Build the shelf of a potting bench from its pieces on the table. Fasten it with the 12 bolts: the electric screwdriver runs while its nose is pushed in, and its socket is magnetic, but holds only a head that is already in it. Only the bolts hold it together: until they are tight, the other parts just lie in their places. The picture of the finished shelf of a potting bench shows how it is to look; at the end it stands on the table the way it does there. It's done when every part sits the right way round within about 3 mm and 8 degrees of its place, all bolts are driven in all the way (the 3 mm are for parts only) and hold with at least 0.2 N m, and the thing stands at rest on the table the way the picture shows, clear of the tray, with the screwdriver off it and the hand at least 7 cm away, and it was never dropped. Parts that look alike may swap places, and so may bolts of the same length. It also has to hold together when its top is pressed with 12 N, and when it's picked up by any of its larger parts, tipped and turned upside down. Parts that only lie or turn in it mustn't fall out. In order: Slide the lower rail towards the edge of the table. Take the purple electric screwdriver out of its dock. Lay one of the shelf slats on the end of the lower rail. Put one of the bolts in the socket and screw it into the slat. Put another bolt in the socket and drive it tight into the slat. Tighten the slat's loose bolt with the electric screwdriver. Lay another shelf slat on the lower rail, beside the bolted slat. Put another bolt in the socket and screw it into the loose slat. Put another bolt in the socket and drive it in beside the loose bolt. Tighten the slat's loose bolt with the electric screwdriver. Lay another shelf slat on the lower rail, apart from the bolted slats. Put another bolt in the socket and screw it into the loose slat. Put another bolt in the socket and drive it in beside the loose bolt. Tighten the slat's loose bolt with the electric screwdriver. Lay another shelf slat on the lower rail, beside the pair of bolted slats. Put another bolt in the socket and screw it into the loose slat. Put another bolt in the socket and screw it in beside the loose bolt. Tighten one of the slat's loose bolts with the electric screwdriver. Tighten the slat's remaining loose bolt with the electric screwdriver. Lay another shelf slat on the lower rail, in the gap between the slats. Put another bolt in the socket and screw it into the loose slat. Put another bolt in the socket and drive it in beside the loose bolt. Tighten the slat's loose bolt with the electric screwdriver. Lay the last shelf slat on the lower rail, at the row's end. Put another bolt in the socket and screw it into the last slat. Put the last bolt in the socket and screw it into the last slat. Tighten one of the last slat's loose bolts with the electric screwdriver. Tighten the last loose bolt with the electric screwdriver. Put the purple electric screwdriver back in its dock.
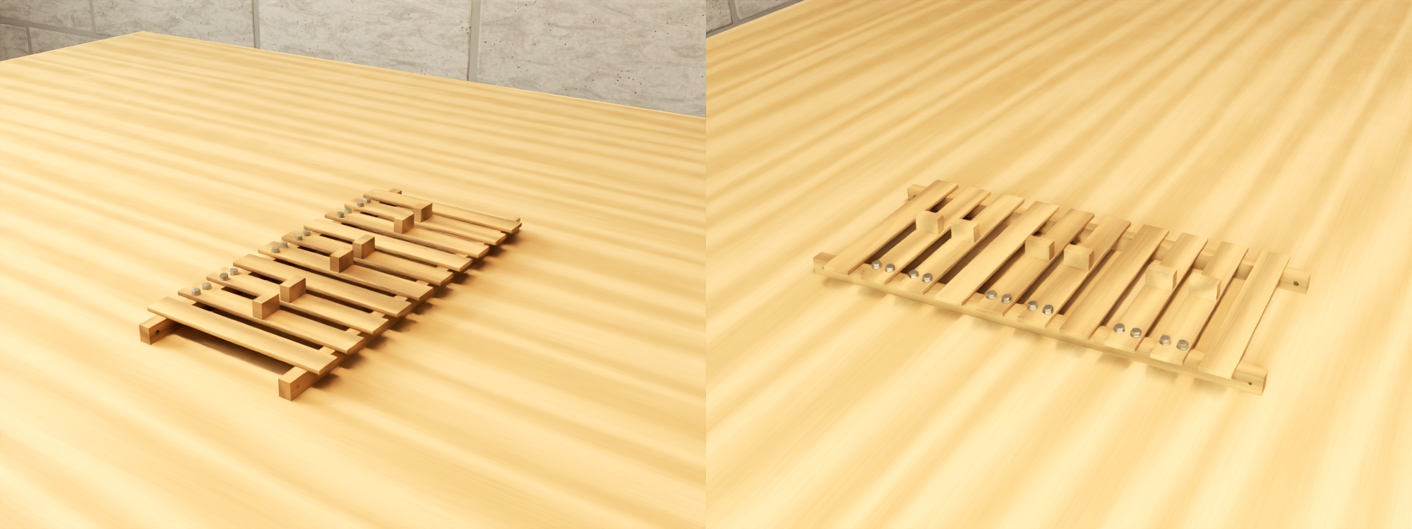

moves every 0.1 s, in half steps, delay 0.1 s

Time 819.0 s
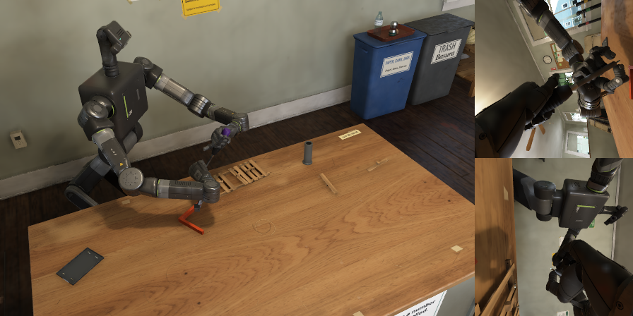C537 R448776606522546586419460542004t517533607i518561608m506543574r490540566l479539559e385749559 L470745596508523403587547518000t565404579i521470574m505473563r489475560l471455574e439750704

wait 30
R498502501 L504490507
R499506498 L511484512
R497500488499504503500 L517482518504498500500
R497490474497510506500 L517486520510496497500
R499490475494518513500 L513492527519490493500
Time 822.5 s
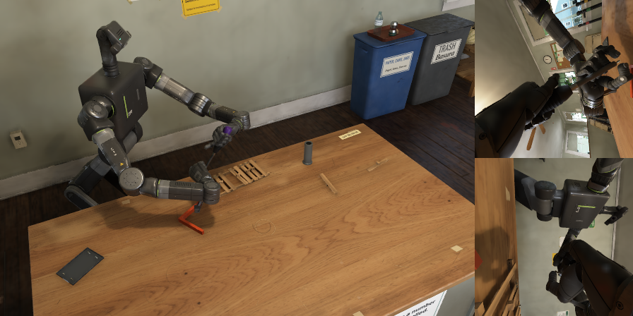C537 R448777605522546586419459543004t517533607i518561608m506543574r490540566l479539559e385749559 L472743598508523403586547519000t565404579i521470574m505473563r489475560l471455574e440748704

R506500490492526518500 L509496532527486491500
R511508503491532521500 L509502536533482490500
R515508505490534522500 L509502536532482488500
R515510505491534524500 L509504536532478488500
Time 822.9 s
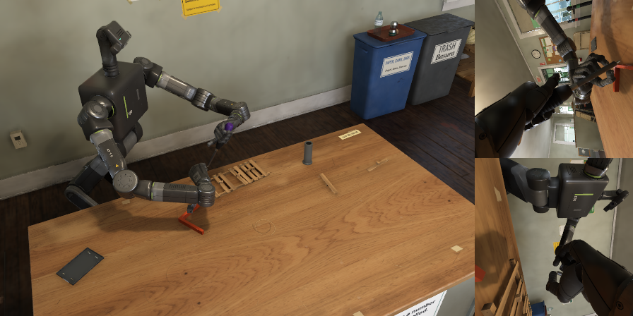C537 R450778601530553579432453557004t517533607i518561608m506543574r490540566l479539559e380749555 L475744603518538409587538533000t565404579i521470574m505473563r489475560l471455574e444746714

R512510505491532524500e473496481 L509504536530476487500
R512510505491532521500 L510506538526472485500
R514508504491532521500 L513508539523472484500
R516508507491534521500 L514510540520470483500
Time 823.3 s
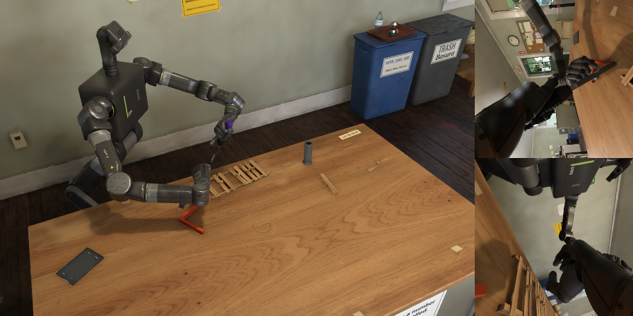C537 R453781602537564568455449573004t517533607i518561608m506543574r490540566l479539559e374749552 L478746610536552423582521553000t565404579i521470574m505473563r489475560l471455574e447739725

R518506508490534522500 L514510540519468482500
R519508505490532522500 L511512542514468480500
R519508505490532522500 L511510542509468479500
R519510505490532522500 L513512546503468477500
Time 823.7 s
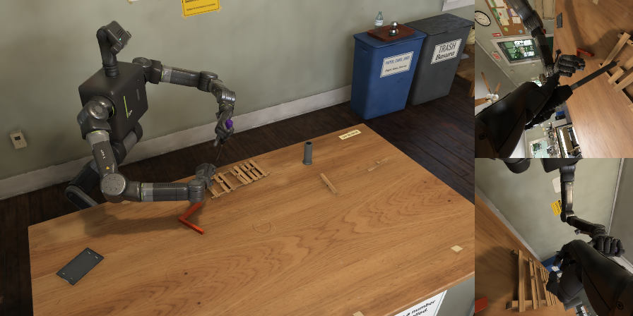C537 R457783602540574555480449583004t517533607i518561608m506543574r490540566l479539559e370748549 L482749619558555440570504571000t565404579i521470574m505473563r489475560l471455574e449732736

R519510505490534522500 L514512548499470475500
R518508503491534521500e496480489 L516516551494472473500
R516510504491532521500 L518518552488476472500
R516508504491532521500 L518526547487480473500
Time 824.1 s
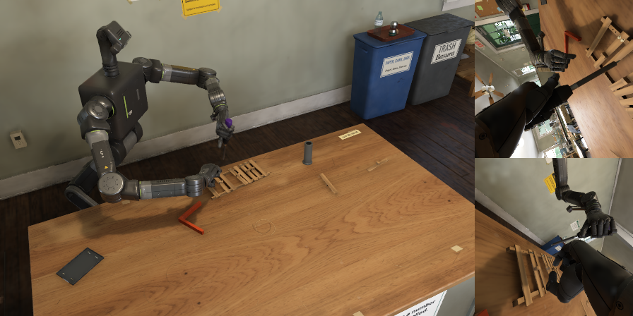C537 R461786602538583541507453588004t517533607i518561608m506543574r490540566l479539559e369745547 L486752628577544453554494584000t565404579i521470574m505473563r489475560l471455574e446734745

R517510509490532522500 L515534538490486478500
R517508506490532522500 L507538524495492487500
R517510506490532522500 L503536512
R518510503490534522500 L498524504499498498500
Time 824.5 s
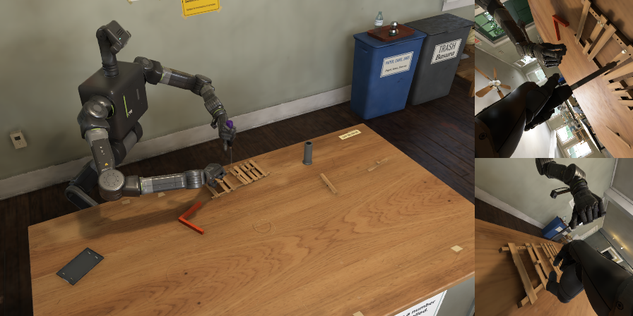C537 R464789602532591527533462586004t517533607i518561608m506543574r490540566l479539559e370741546 L489758635587528459544493589000t565404579i521470574m505473563r489475560l471455574e438747751

R521510504491534524500 L498510501
R521510504491534524500e535464501
R521510504491532524500
R518508503491532521500
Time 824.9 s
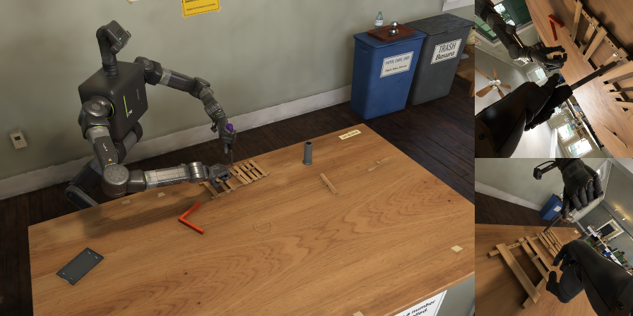C537 R468792602521596515557475578004t517533607i518561608m506543574r490540566l479539559e376735546 L489761636587527460543493590000t565404579i521470574m505473563r489475560l471455574e436750750

R518508503491534521500
R518510503490534522500
R518512503490532522500
R516508504492524518500
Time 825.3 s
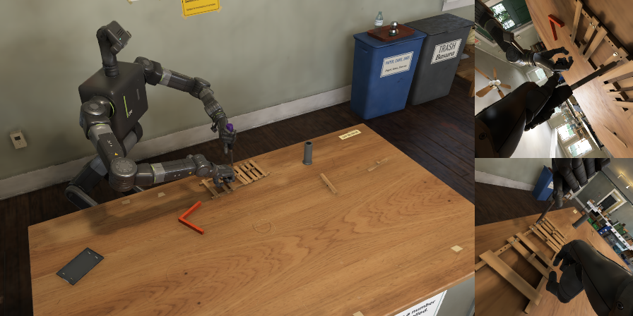C537 R471794602509599506576490564004t517533607i518561608m506543574r490540566l479539559e383730548 L489761636587527460543493590000t565404579i521470574m505473563r489475560l471455574e436750750

R511504503495518512500
R505500501497512506500
hold
hold
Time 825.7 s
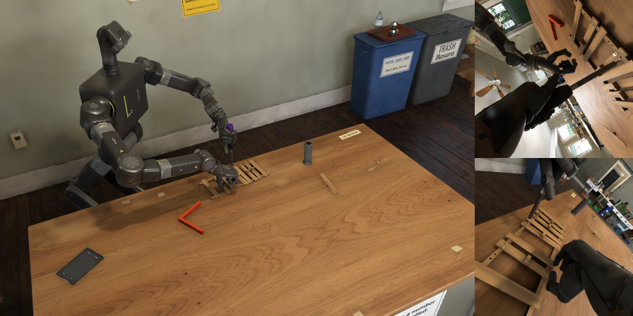C537 R473796602500600501584500554004t517533607i518561608m506543574r490540566l479539559e388729551 L489761636587527460543493590000t565404579i521470574m505473563r489475560l471455574e436750750

R498498501
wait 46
L497500499
L494506494
L493510495
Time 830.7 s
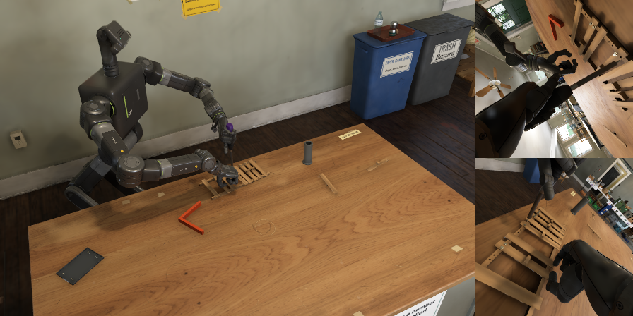C537 R474796603499600501585500553004t517533607i518561608m506543574r490540566l479539559e388729551 L489761636587527460543493590000t565404579i521470574m505473563r489475560l471455574e436750750

L494508497e499500498
L496504500
L497502502
Le496508500
